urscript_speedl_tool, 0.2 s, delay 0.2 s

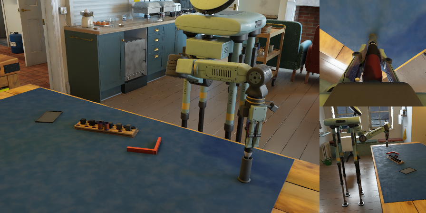R 344 534 1026, 0 100 0, -15 0 99, 30. Base. Camera 707, 1 37 93, 100 -2 0

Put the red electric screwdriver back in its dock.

speedl(in_tool([0.000, 0.000, 0.023, 0.00, 0.00, 0.00]), a=5)
rq_move(255)
set_base([0.000, 0.000, 0.00])
